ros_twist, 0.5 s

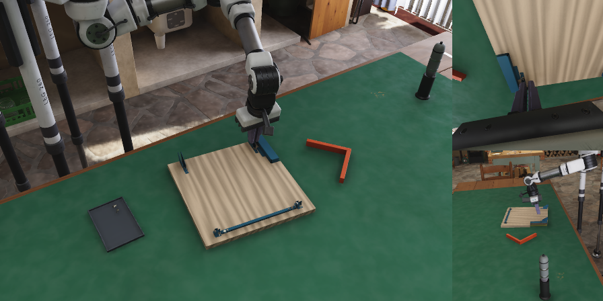R 718 33 80, -15 15 -98, -61 -80 -3, 5. Base. Camera 1086 -854 896, -34 66 -67, 89 46 0

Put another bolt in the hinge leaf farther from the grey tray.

twist: {linear: {x: 0.009, y: 0.015, z: -0.003}, angular: {x: -0.02, y: 0.05, z: -0.05}}
gripper: {position: 0.006}
cmd_vel: {linear: {x: 0.000, y: 0.000}, angular: {z: 0.000}}
